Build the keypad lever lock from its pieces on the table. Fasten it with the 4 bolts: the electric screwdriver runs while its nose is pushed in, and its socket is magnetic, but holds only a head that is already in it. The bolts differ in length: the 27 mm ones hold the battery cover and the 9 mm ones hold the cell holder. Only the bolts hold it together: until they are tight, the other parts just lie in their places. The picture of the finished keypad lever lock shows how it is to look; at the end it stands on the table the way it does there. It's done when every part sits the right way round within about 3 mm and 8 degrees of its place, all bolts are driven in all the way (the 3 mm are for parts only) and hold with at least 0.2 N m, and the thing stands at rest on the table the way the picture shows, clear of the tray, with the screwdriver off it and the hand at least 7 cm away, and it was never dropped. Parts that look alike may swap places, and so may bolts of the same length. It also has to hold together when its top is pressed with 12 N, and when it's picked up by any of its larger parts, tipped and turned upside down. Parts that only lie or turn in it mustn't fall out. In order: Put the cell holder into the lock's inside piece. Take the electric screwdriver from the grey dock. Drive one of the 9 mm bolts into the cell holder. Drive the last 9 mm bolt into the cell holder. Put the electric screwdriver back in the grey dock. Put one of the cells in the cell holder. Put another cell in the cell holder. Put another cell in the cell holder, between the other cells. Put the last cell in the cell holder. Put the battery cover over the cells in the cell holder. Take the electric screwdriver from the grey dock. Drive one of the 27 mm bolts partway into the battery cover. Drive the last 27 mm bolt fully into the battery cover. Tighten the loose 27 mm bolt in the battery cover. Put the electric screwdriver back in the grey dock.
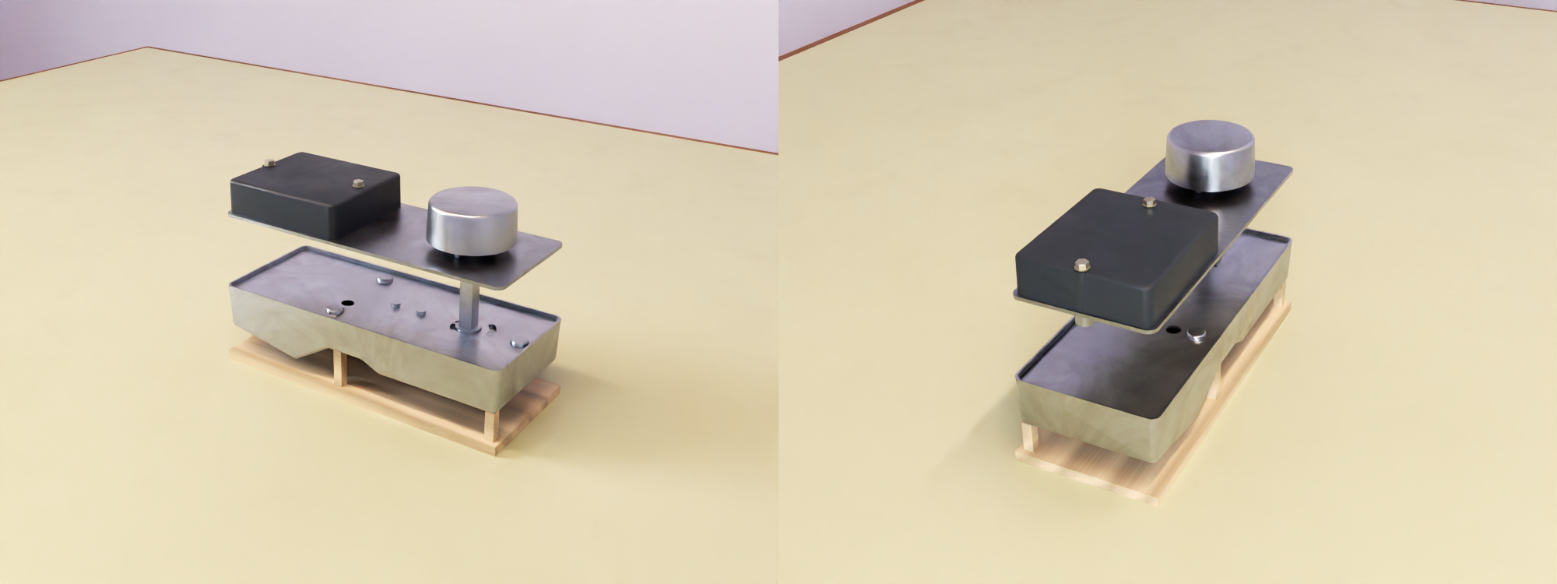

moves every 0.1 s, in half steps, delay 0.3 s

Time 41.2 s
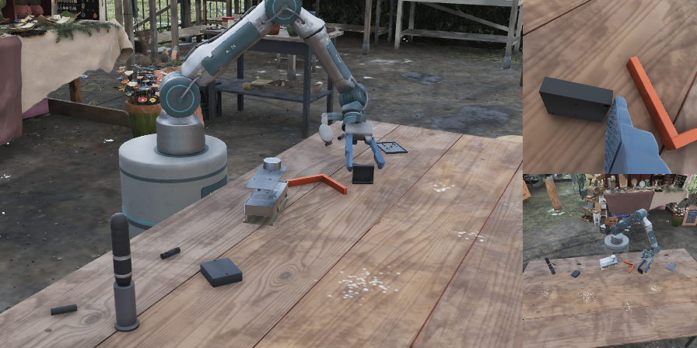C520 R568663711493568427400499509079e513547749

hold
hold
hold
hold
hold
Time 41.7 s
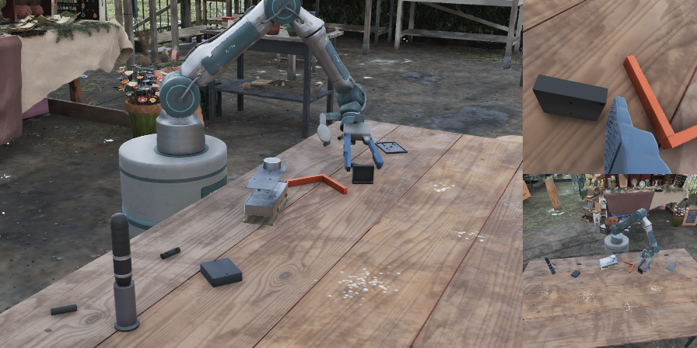C520 R568663711493568427400499509079e512546749

R498498498506500500500
R498498498516498501500
R498500496526498500500
R498502498534498499500
R500504498538498499500
R500502500540498499500
R498502498540498500500
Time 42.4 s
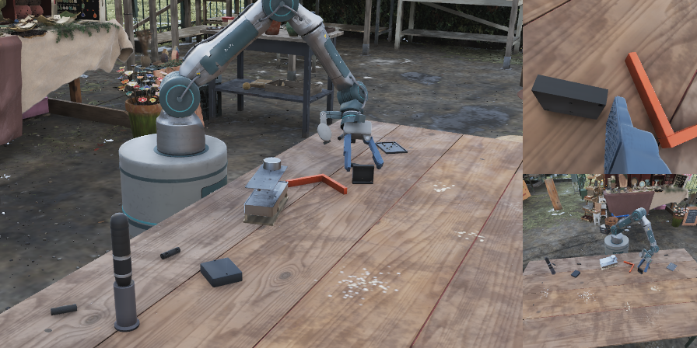C520 R568664711493578438400497507079e509542745

R498502498540496500500
R498502498540496500500
R498500498540498500500
R498498498540498501500
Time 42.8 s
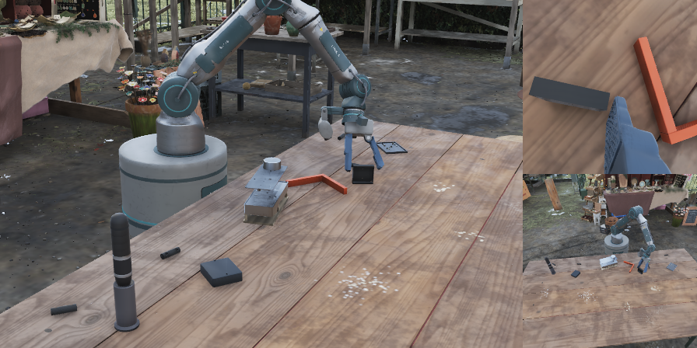C520 R568665711494591458400495505079e505538737

R498498498540498501500
R498500500540498501500
R498500500540498501500
R498500500540496499500
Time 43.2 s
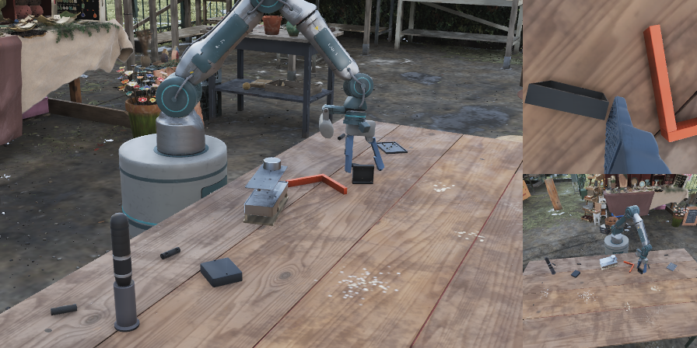C520 R568666711494599488400494501079e503536728

R498498498540496499500
R496498498540498499500
R496498500540498502500
R498496500540498500500
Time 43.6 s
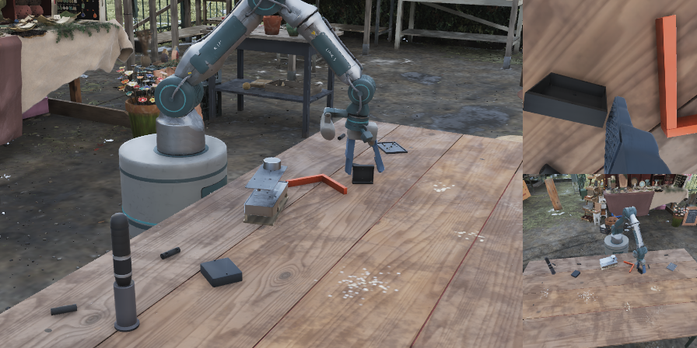C520 R568666711494599512400494498079e503538719

R498498500540496500500
R498496498540496500500
R498496498540498500500
R498496498540498500500
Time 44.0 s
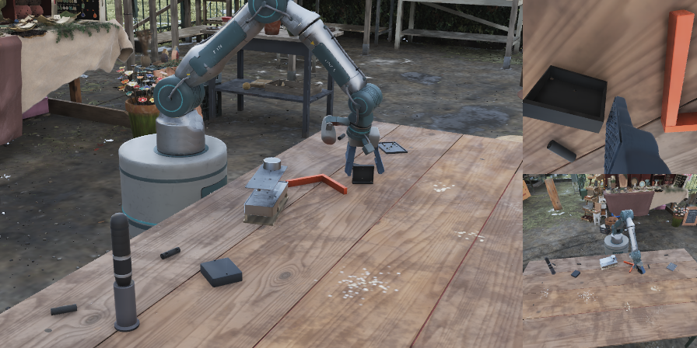C520 R568666710493592538400495495079e506544710

R496496500540498500500
R496494500540498501500
R498494498540498501500
R498494498538498501500
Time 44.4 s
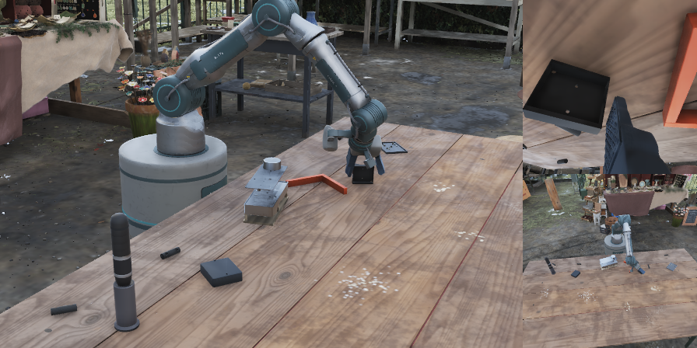C520 R568666710491576564401497491079e509552700

R496496498536498501500
R496494500530498499500
R498494500522498499500
hold
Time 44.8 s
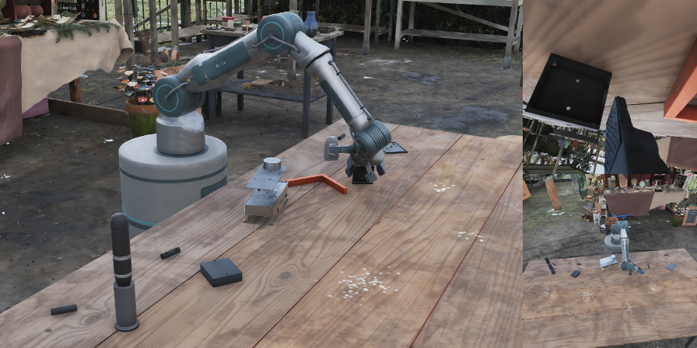C520 R568665710490559580401499489079e513564692

R498498502504500501500
hold
hold
hold
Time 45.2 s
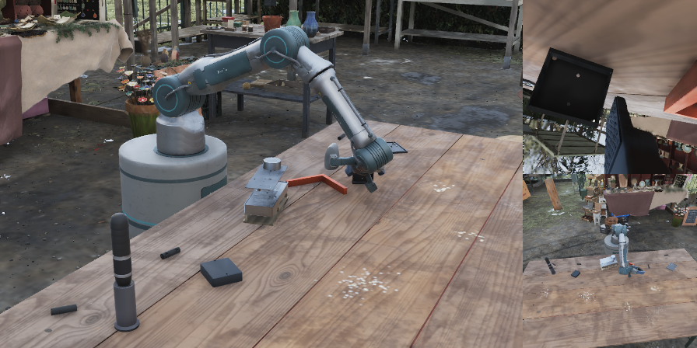C520 R567664709489548587401500487079e514568689

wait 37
R502498500500500500492
R506500499
R508500499502500502487
R506498501
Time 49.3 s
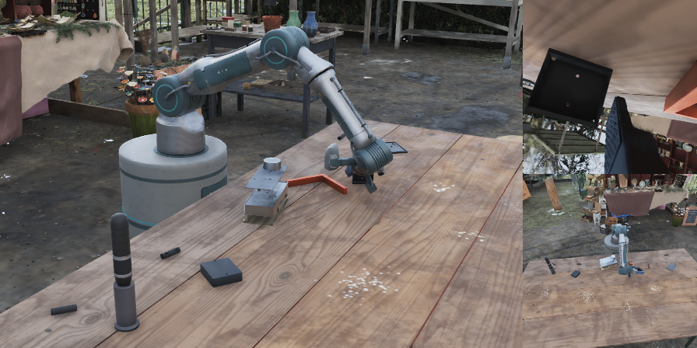C520 R568664709489548587401500488069e514568689

hold
hold
R498498500500500500489
hold
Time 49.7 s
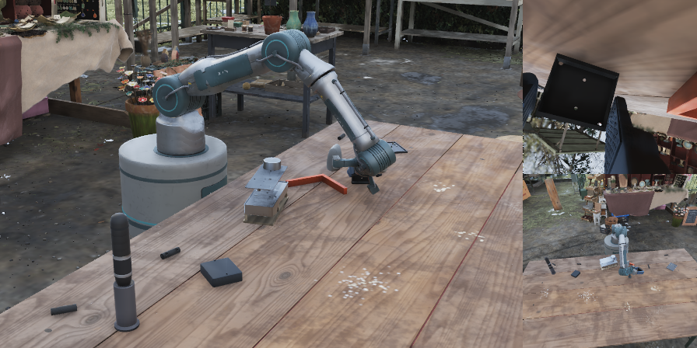C520 R569665709489547587401499488065e515570689

hold
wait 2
R498498502498500500490
hold
hold
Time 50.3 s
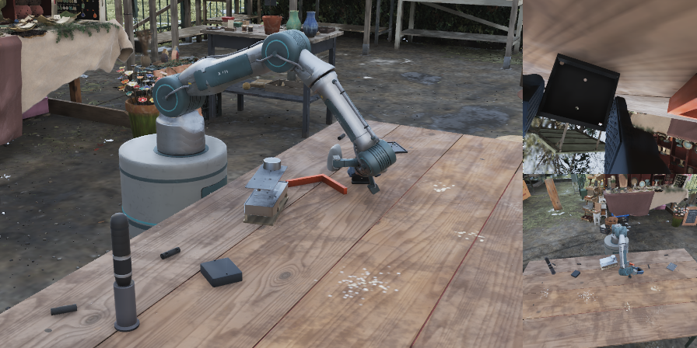C520 R569665709489547588401499487061e515570689

hold
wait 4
R498492500
R498476500
R492456496494500500500
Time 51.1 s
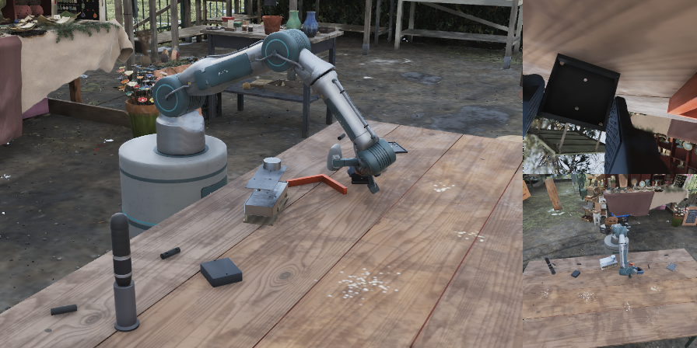C520 R569665709489548587401499488060e515570689

R477444487484500505500
R463442478474500507500
R456448469467500510500
R455454466463500511500
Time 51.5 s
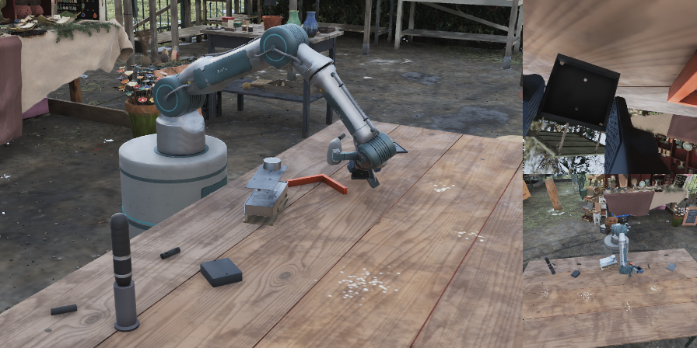C520 R567658708488552585401497488060e512563691

R453460463462502512500
R449464461462502511500
R448466458463500510500
R448468454463500508500
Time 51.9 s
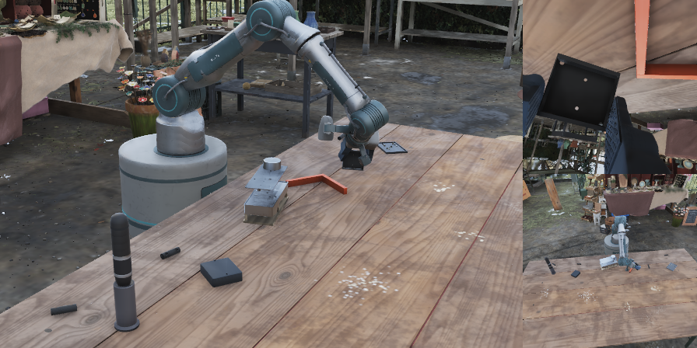C520 R557648700484571568401486492060e502547696

R448472454461502508500
R449476455461502508500
R447478456461502508500
R447478454461502508500
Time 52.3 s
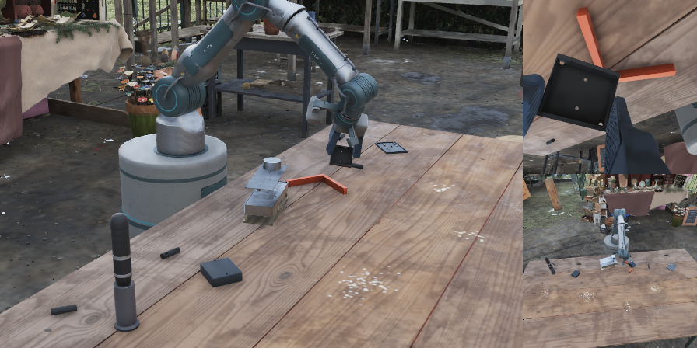C520 R548643692481584551402480497060e492536702

R445478454460502506500
R443478455460500504500
R441478455460500504500
R441478453462502503500
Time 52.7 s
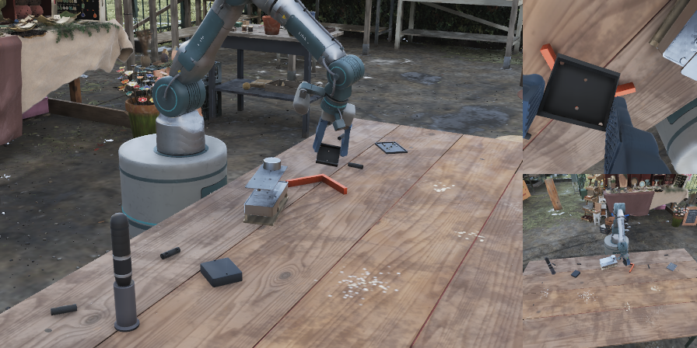C520 R538638683478594527403476505060e483527708

R439480451462502503500
R436480450461502501500
R434482448459500500500
R429486443459500500500
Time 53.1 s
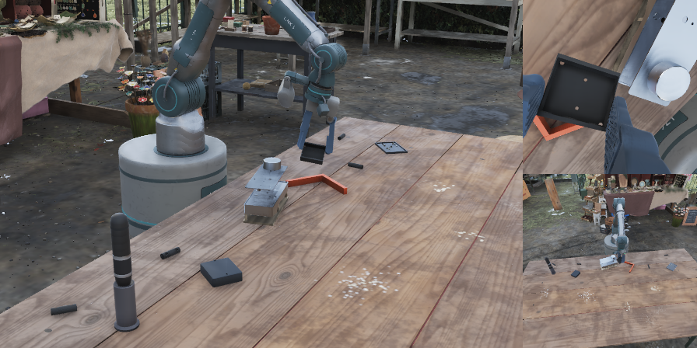C520 R526634673477597502404477513060e472520714

R422490438461500499500
R418496437463502498500
R418508436465502498500
R427520441471502498500
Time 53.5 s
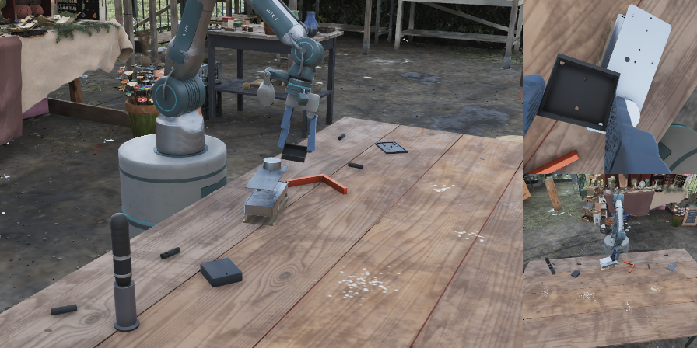C520 R512632662478595476403482519060e461516720

R441532456480500501500
R459538473488500501500
R478542487
R493536496
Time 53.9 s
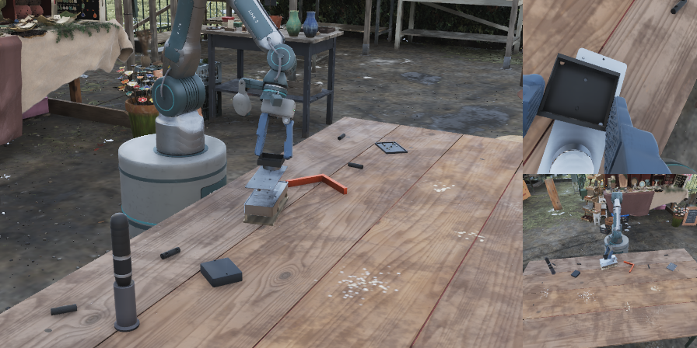C520 R498635650479589459403488523060e456514721

R498520500
hold
R499498502
hold
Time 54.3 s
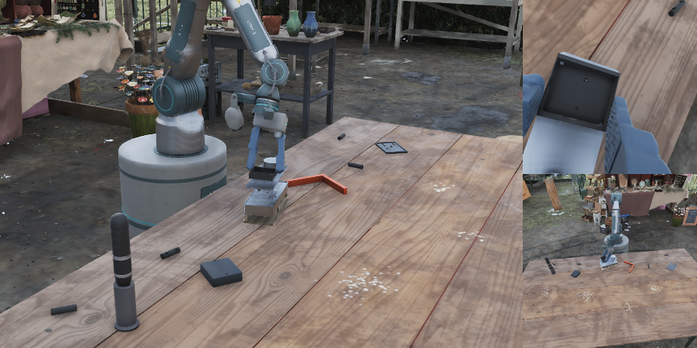C520 R495643648479587457403488523060e460516717

hold
hold
hold
hold
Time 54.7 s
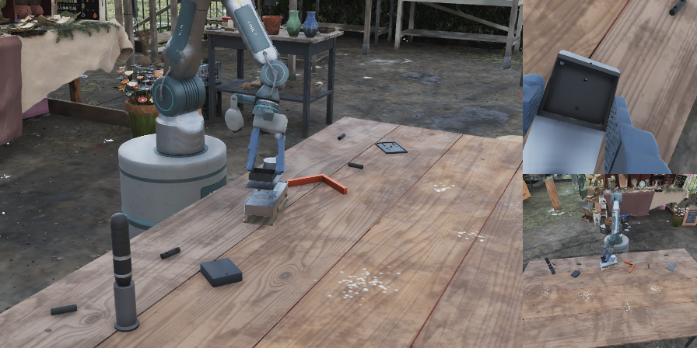C520 R495643648479588457403488523060e460516717

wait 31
R496502499
R495508497502502500500
R495512495503502497500
R495510495503502497500
R496506499
hold
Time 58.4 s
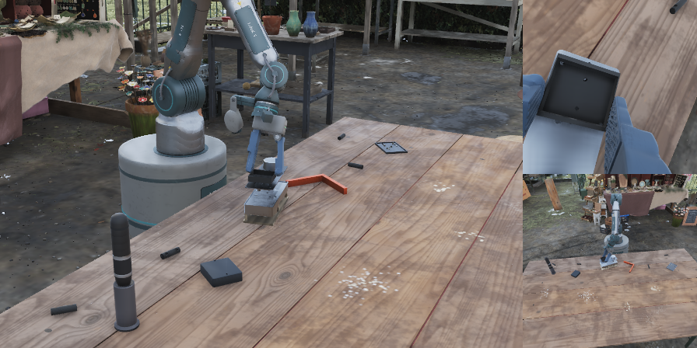C520 R495644647479588458404488524060e460516716

hold
hold
hold
hold
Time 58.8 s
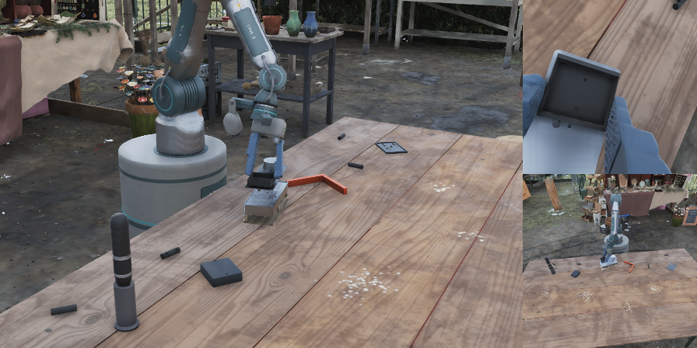C520 R494645647479589459404489524060e461516715

hold
R498498500
R498500500502500500500
R498502500
hold
R499498502
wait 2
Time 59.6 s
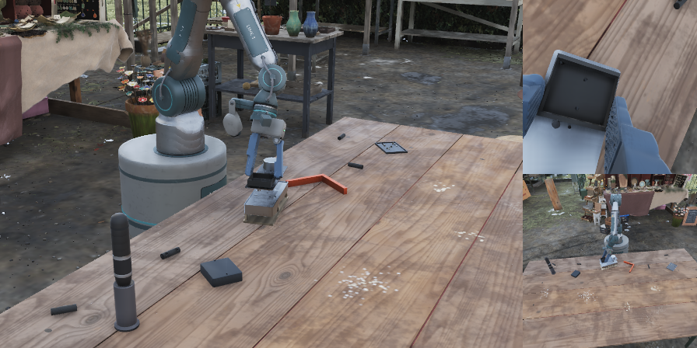C520 R494646647480589459404489524060e461517715

R498498500
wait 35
R500498500500498500500
hold
R502498500
hold
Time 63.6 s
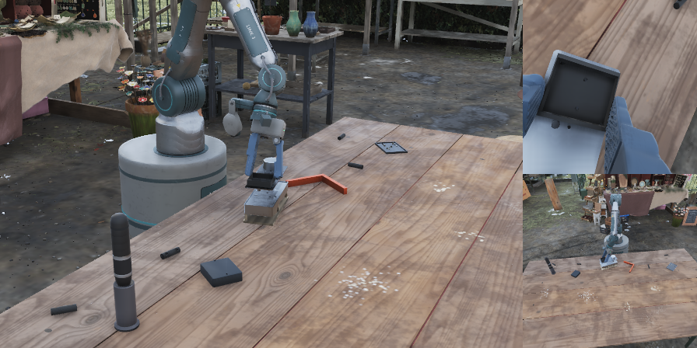C520 R494646647480589459403489524060e461517715

hold
R499498502
hold
hold
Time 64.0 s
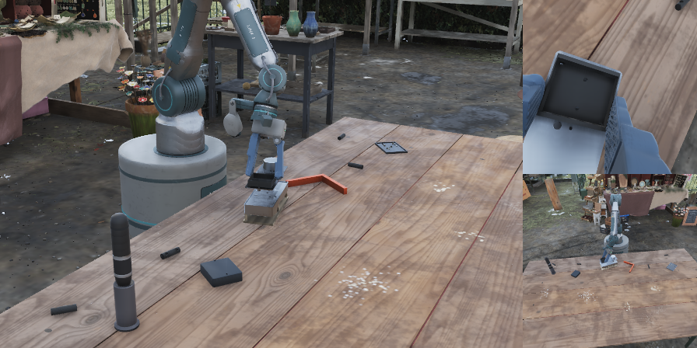C520 R494646647480589459403488523060e461517715

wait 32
R499498502
hold
R499498504
R499498504500502500500
hold
hold
hold
hold
hold
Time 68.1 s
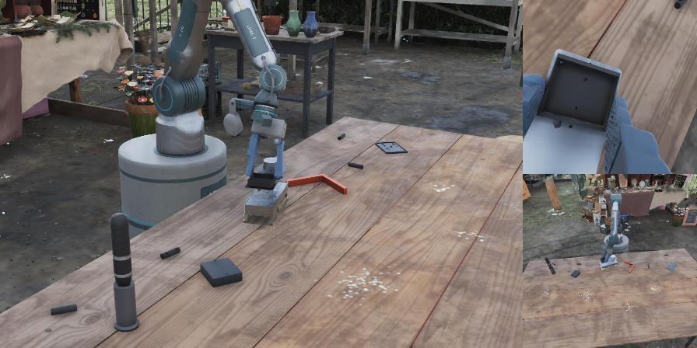C520 R494646647479589460404489524060e461517715

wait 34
R498500500
hold
hold
hold
hold
hold
hold
hold
hold
R496498501500500500515
R496498501500500500511
hold
hold
R500496502
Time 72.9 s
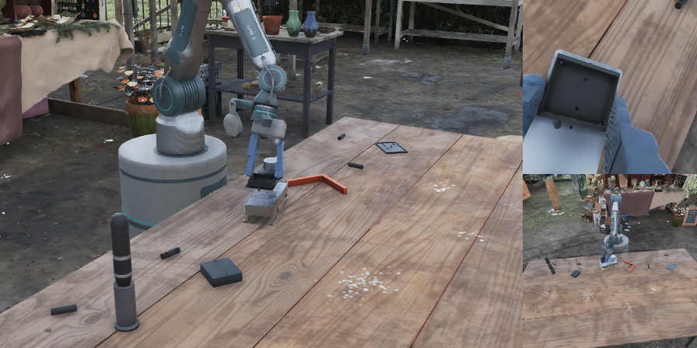C520 R494646647480589459403489523060e461517715

R497490503
R495478503
R495464503
R496456501
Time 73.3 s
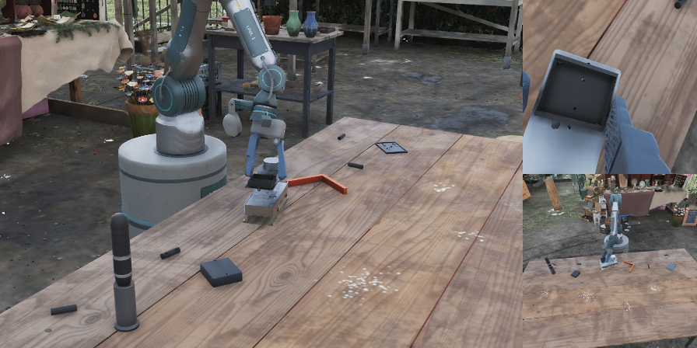C520 R494646647480589459404489524071e460516715

R498460500
R499470502
hold
hold
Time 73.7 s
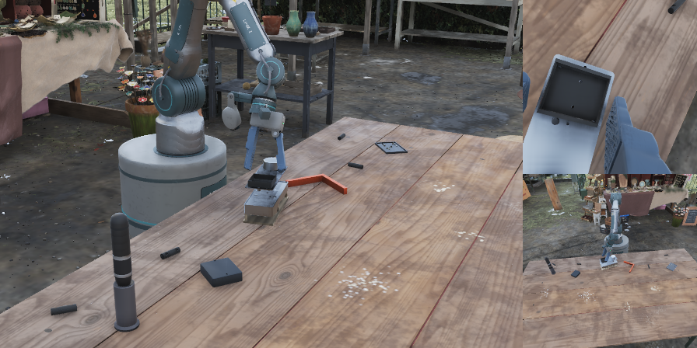C520 R493639647480589459403489524071e456515719

R500498500
hold
hold
hold
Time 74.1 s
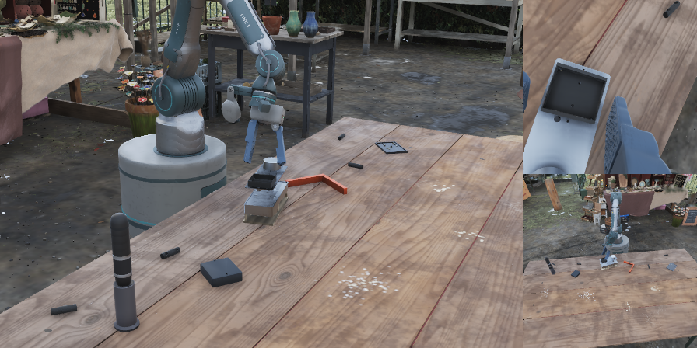C520 R493637647480589460404489524071e455514720

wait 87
R498498500500500500503
R492494483497504503503
R482488461493508506496
R472486437488512509500
R465484418485514512493
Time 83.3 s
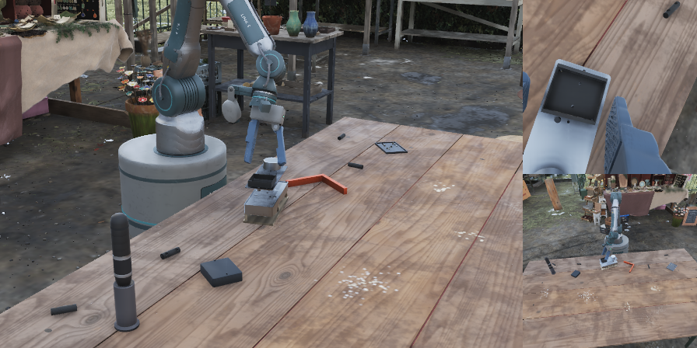C520 R493637647479589459404489524074e455514719

R460484405484516515500
R458482396482516516500
R455488395481514517500
R455494397479514519495
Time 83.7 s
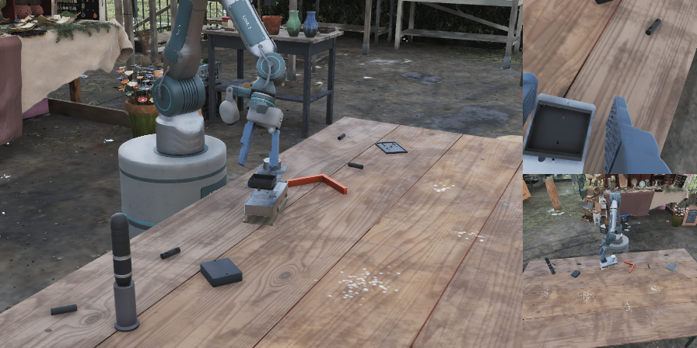C520 R487634630468583454408483535066e459517712

R454498402479512517500
R454498402477512518500
R455498404477510517500
R457500403477510517497
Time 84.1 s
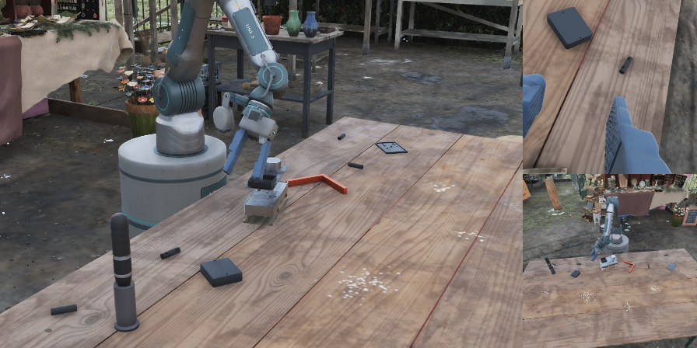C520 R479633612455574449413478545061e465523699

R454500402478510518500
R454502400475510517500
R454502400474508516500
R458502402474506514500
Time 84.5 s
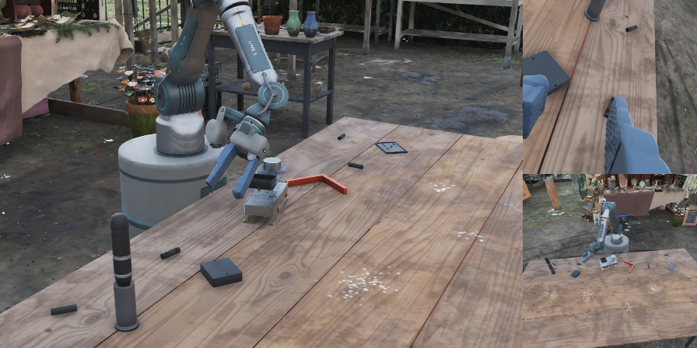C520 R470633592444561444420476555058e469531685

R463504406474506515500
R464508407471506514500
R462512411469504514500
R461512411469504515500
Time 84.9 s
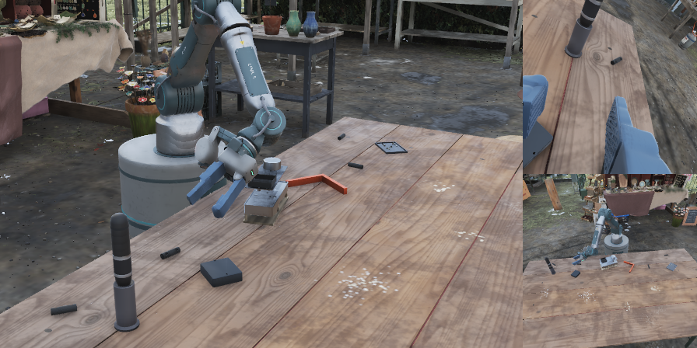C520 R460635569433543439427478564058e470543671

R461514411468504514500
R463518407467502512500
R462522409465500510500
R465524414466500508500
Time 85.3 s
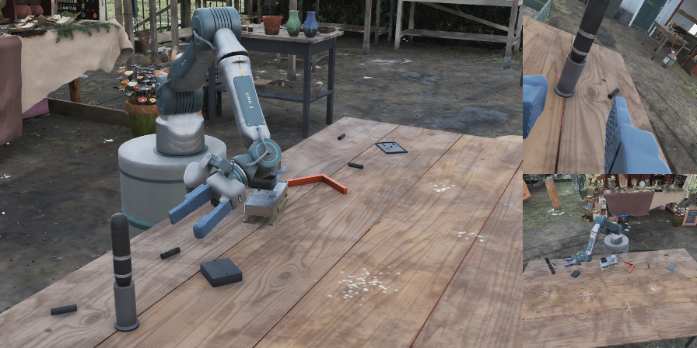C520 R452638550427523435432485571058e471560657

R470518432472500507500
R478510452478500506500
R490500476487498504500
hold
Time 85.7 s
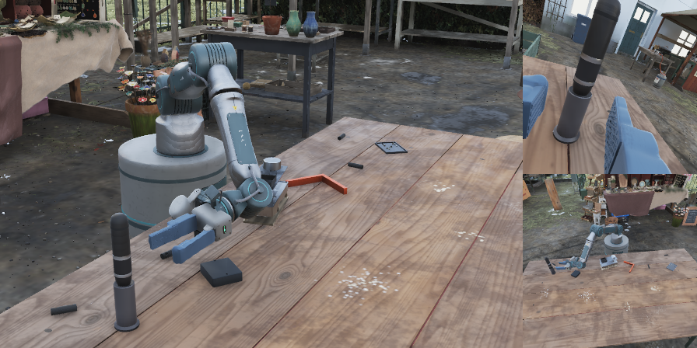C520 R446643534425507434433496574058e468580646

R499494501
hold
hold
hold
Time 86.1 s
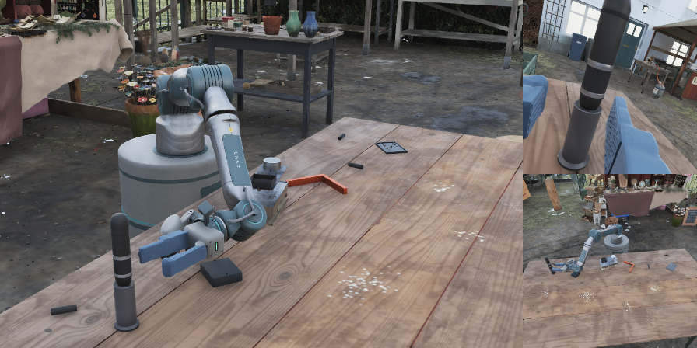C520 R444644529426500433433499574058e468585644

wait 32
R500496503500500500495
R493496496
R481494482499500499489
R466494469
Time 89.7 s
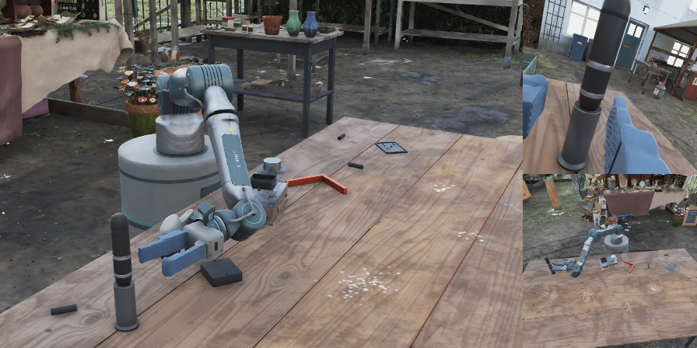C520 R444644529426500433433499574058e467585644

R457492458
R460492458
R464494465
R473496473
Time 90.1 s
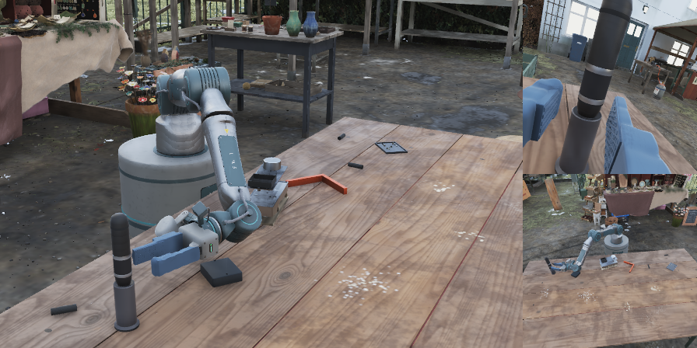C520 R439643524425501433433500575045e464589642

R473496479497498500503
R481496488
R490496496
R497494503500500500496
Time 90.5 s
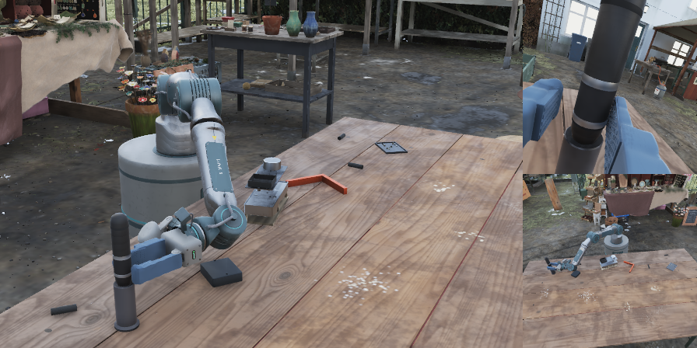C520 R432643517425501433433500575045e460594640

hold
hold
hold
hold
